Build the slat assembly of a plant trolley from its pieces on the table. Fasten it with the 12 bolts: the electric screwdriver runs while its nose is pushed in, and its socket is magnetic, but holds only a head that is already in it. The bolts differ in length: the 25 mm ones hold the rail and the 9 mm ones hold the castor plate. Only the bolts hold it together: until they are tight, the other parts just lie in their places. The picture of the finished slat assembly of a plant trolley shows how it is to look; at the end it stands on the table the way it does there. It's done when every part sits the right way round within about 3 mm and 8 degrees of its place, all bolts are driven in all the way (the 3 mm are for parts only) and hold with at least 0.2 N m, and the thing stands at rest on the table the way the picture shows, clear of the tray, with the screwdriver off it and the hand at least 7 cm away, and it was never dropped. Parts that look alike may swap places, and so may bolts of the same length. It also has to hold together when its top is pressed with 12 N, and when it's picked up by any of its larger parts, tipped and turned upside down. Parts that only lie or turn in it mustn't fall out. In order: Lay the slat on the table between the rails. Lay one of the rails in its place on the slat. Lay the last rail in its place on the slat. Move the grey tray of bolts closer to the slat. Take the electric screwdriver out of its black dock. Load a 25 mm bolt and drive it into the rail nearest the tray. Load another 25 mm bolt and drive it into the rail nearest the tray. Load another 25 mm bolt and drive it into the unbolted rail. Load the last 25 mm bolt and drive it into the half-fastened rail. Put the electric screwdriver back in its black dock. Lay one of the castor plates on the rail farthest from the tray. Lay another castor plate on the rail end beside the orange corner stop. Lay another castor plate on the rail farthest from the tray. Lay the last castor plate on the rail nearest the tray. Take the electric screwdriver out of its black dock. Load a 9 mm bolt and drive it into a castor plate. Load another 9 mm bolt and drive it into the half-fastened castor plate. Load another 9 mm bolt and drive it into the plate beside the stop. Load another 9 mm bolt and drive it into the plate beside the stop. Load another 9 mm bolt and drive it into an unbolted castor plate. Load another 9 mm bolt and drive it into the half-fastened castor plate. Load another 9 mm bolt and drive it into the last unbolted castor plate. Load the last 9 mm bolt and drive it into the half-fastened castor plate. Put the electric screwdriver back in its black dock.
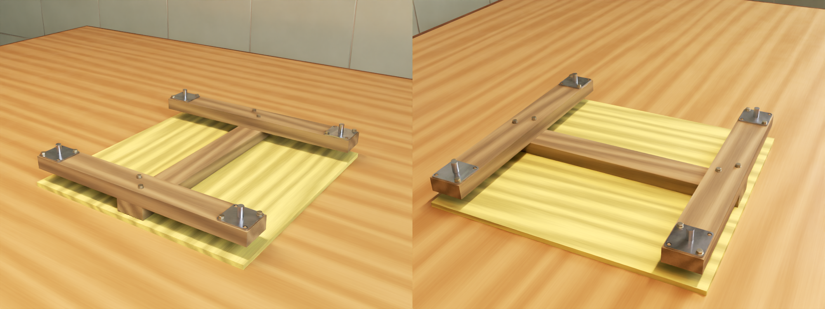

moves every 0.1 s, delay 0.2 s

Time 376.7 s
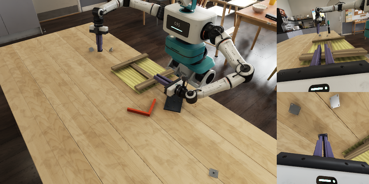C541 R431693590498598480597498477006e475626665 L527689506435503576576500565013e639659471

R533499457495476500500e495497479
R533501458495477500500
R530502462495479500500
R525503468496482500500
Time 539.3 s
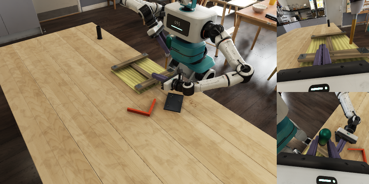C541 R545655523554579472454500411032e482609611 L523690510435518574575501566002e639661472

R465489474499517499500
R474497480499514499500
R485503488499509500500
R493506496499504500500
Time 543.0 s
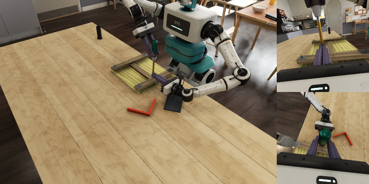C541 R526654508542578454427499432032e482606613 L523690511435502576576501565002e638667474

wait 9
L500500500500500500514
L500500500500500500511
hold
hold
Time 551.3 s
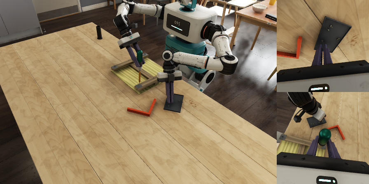C541 R504665498542578455427500432032e482618604 L546707465507591458598500519006e611644467

R500503501 L501505501
R500502501 L501504501
R499502501 L500503501
L500502502
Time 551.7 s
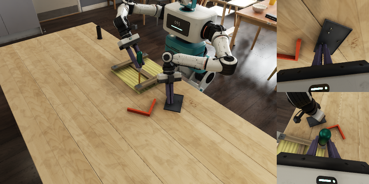C541 R504666498542578454427499432032e482618604 L546709466508591458598500519006e611645467

R499502500 L499501503502500500500
L499500503504500500500
L500500501505500501500
R500502501 L500500500507500501500
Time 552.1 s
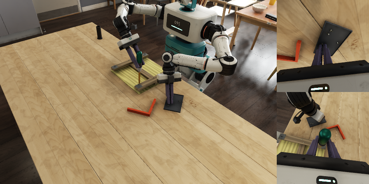C541 R504666498543578454427500432032e482619604 L546710467508591460598500519006e611645467

R500502502 L500501500508500501500
R499502502 L500501500508500502500
R498503502 L500501500509500502500
R498503501 L500500500509500502500
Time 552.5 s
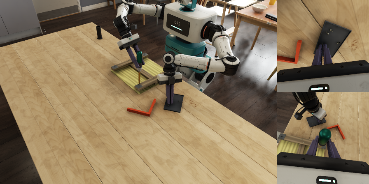C541 R504666499543578454427499432032e481619605 L546710467506596472598500519006e615645467

R499499498 L500500500508500502500
L500501500508500502500
L500501499509500502500
R500499501 L500500500509500502500
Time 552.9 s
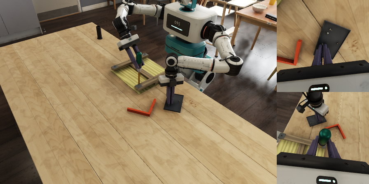C541 R504668499543578455427500432032e481619604 L546710467503598483598500519006e618645467

R501499501 L500500501508500502500
L500500501507500501500
L500500500505500501500
L500501500503500501500
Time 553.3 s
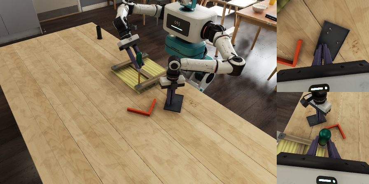C541 R504668499542578455427500432032e481619604 L546710467501600497598500519006e621646467

L500501501e500497500
L499500502
L499500503
L500501503
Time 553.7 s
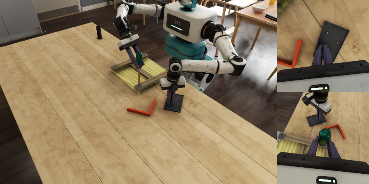C541 R504667499542578455427500432032e481619604 L546710467500600500598500519006e621645467

L500501502
hold
hold
L500500500500500500494
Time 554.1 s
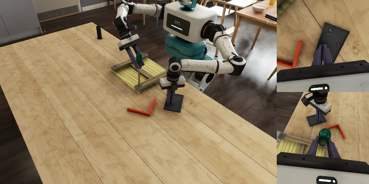C541 R504668499542578455427500432032e481619604 L546711468500600500598500519006e621645467

hold
hold
hold
hold
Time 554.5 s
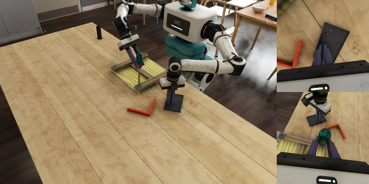C541 R504667499542578455427500432032e481619604 L546711468500600500598500519002e621645467

hold
hold
hold
hold
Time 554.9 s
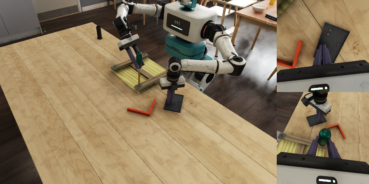C541 R504667499542578455427500432032e481619604 L546711468500600500598500519001e621645467

hold
hold
hold
hold
hold
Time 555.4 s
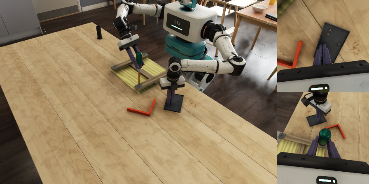C541 R504667499542578455427500432032e481619604 L546711468500600500598500519002e621645467

hold
L500499501
R500500500 L500496502501499500500
R500501500 L499493503503498502500
R500502501 L496488508507497506500
R500504501 L492485516513494510500
